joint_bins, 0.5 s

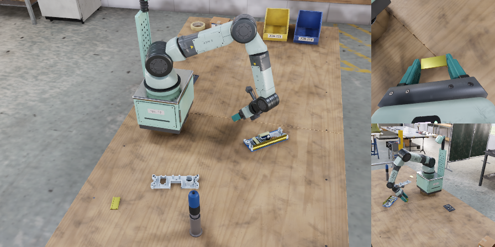R joints -15 64 -16 103 44 63 2, 336 76 50, -56 39 -73, 59 81 -2, 64. Camera 523 -1309 1183, -24 72 -65, 96 27 -5

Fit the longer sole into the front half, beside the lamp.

108 99 114 165 142 60 131 147
